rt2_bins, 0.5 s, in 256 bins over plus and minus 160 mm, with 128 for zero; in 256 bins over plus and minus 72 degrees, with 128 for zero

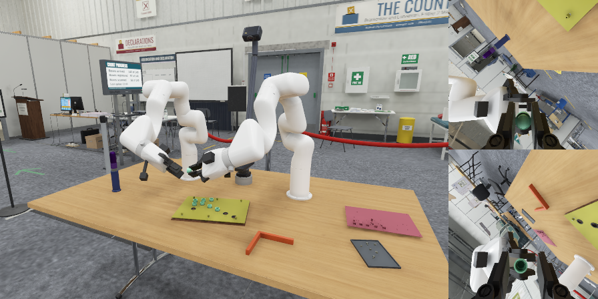R 576 -40 237, 2 91 -41, -64 -30 -71, 34. L 551 32 238, -2 -92 -40, 64 30 -71, 19. Camera 1371 569 547, -87 -44 -23, -45 89 -1

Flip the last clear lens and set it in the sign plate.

0 125 142 129 128 128 128 158 128 128 128 128 128 128 227
